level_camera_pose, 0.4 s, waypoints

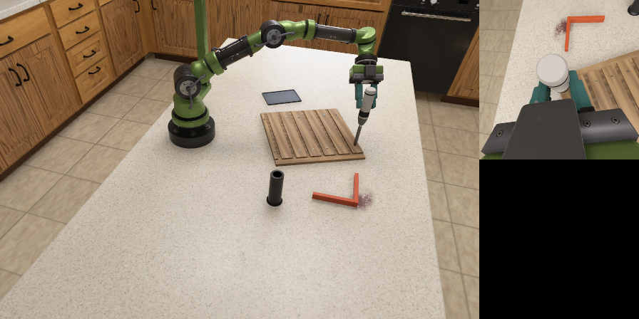R 409 589 949, -2 70 -72, -100 0 4, 33. Camera 772, 1 66 75, 100 -1 0
R602647487498570428400500504033

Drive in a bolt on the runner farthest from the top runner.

R602649487497570429400500504023
